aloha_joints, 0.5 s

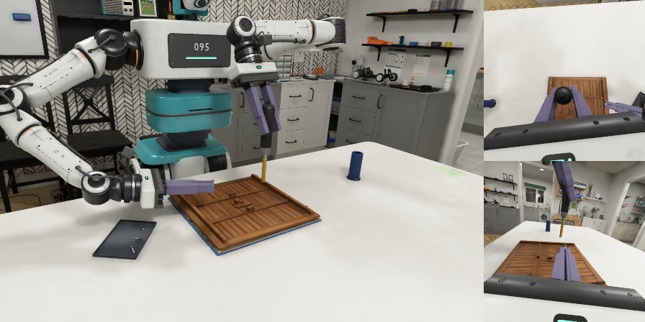R joints 37 61 -75 96 -6 44 -126, 420 -106 103, 20 97 -10, 98 -21 0, 2. L joints 103 20 -90 116 -105 97 -75, 449 52 245, 47 9 -88, 18 -98 -1, 34. Torso joints 348. Base. Camera 1107 -431 457, -80 49 -35, 51 86 3
[1.790, 0.348, -1.574, 2.028, -1.829, 1.688, -1.306, 0.27, 0.650, 1.072, -1.311, 1.668, -0.102, 0.763, -2.197, 0.01, 0.348, 0.000, 0.000, 0.000]

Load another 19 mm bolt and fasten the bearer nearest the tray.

[1.843, 0.161, -1.495, 1.884, -1.787, 1.643, -1.502, 0.00, 0.556, 1.010, -1.251, 1.807, -0.044, 0.484, -2.282, 0.00, 0.348, 0.000, 0.000, 0.000]
